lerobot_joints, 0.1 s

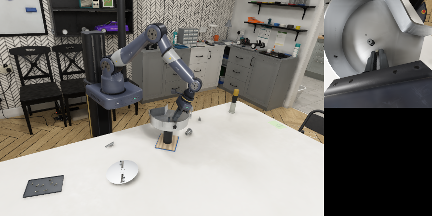R joints -23 58 71 -14 73 -30, 500 137 158, -23 -35 -91, -87 50 3, 10. Torso joints 585. Base. Camera 1225 -650 776, -65 61 -46, 66 75 5
{"j1.pos": -23.5, "j2.pos": 58.4, "j3.pos": 70.8, "j4.pos": -13.6, "j5.pos": 72.6, "j6.pos": -30.2, "grip.pos": 10, "t1.pos": 585.5, "forward.pos": 0.0, "left.pos": 0.0, "turn_left.pos": 0.0}

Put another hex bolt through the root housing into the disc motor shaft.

{"j1.pos": -23.5, "j2.pos": 57.5, "j3.pos": 71.1, "j4.pos": -13.5, "j5.pos": 73.2, "j6.pos": -30.3, "grip.pos": 10, "t1.pos": 585.6, "forward.pos": 0.0, "left.pos": -0.2, "turn_left.pos": 0.0}
